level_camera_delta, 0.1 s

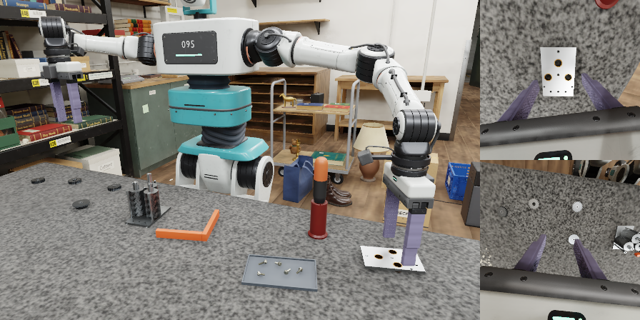R -529 196 1025, 0 100 0, 89 0 -45, 60. L 324 410 621, 0 100 0, 5 0 100, 92. Base. Camera 451, -1 32 95, 100 3 0

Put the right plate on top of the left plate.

R500500500500500500500 L490513498499515500500 B500500500
